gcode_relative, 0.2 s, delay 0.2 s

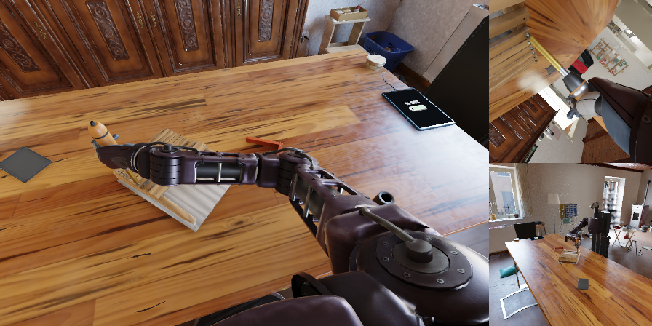R 569 107 197, 100 6 -8, -7 98 -20, 0, tips 16 58 95, 18 62 105, 4 35 103, -10 47 101, -23 56 92. Base. Head -24 53. Camera 119 -31 578, 55 -24 -80, -41 -91 0

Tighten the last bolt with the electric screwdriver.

G91 G1 X0.2 Y-0.3 Z-1.2
